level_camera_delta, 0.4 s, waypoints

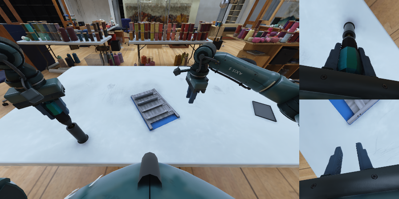R 198 323 368, 1 100 -1, 0 1 100, 30. L -331 280 237, 0 100 1, -84 0 -54, 33. Base. Head 0 42. Camera 479, 0 67 74, 100 0 0

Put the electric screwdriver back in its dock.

R500500500 L500515499500500500467 B500500500
